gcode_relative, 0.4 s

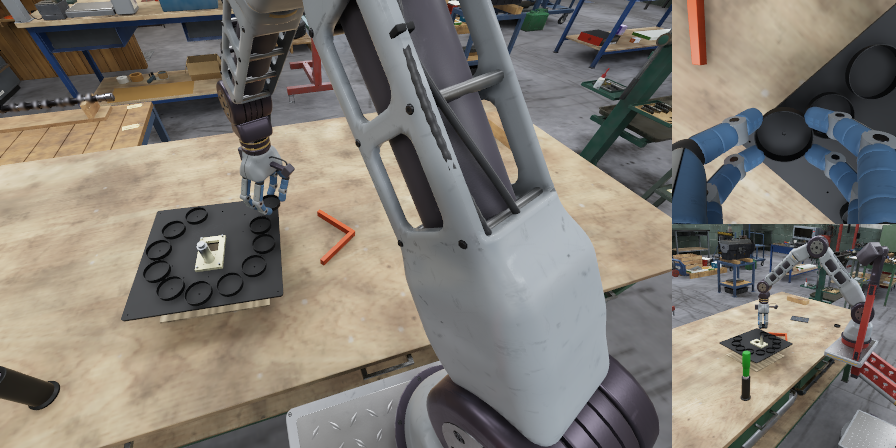R 827 186 132, 0 0 -100, -69 72 0, 34, tips 19 -25 146, 18 25 146, -18 26 146, -18 -26 146. Base. Head -16 48. Camera 289 168 614, 64 -18 -74, -27 -96 0

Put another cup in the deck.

G91 G1 X26.1 Y69.4 Z-10.1 A0.0 B0.2 C3.2 S19.2
